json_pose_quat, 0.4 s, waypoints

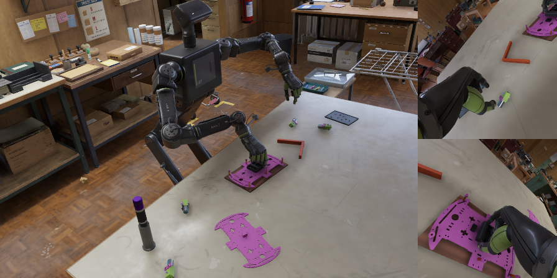R 518 -168 801, 0 -2 -100, 99 -14 0, 31, tips 15 15 125, 15 79 126, 6 43 70, -10 41 61, -21 40 56. L 444 269 912, 0 0 -100, -94 35 0, 22, tips 15 -21 125, 15 -72 126, 6 -43 74, -10 -40 66, -21 -39 59. Base. Camera 1262 -1291 1759, -58 63 -52, 77 63 -9
{"right": {"position": [0.518, -0.168, 0.801], "rotation": [0.008, 0.755, 0.656, -0.005], "gripper": 0.031, "thumb": [0.015, 0.015, 0.125], "index": [0.015, 0.079, 0.126], "middle": [0.006, 0.043, 0.070], "ring": [-0.010, 0.041, 0.061], "little": [-0.021, 0.040, 0.056]}, "left": {"position": [0.444, 0.269, 0.912], "rotation": [0.002, 0.572, -0.820, 0.000], "gripper": 0.022, "thumb": [0.015, -0.021, 0.125], "index": [0.015, -0.072, 0.126], "middle": [0.006, -0.043, 0.074], "ring": [-0.010, -0.040, 0.066], "little": [-0.021, -0.039, 0.059]}, "base": [0.000, 0.000, 0.000]}

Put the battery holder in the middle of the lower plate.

{"right": {"position": [0.517, -0.184, 0.856], "rotation": [0.003, 0.725, 0.689, -0.014], "gripper": 0.046, "thumb": [0.015, 0.006, 0.124], "index": [0.015, 0.088, 0.125], "middle": [0.006, 0.043, 0.074], "ring": [-0.010, 0.040, 0.066], "little": [-0.021, 0.039, 0.060]}, "left": {"thumb": [0.015, -0.022, 0.124], "ring": [-0.010, -0.040, 0.065]}}
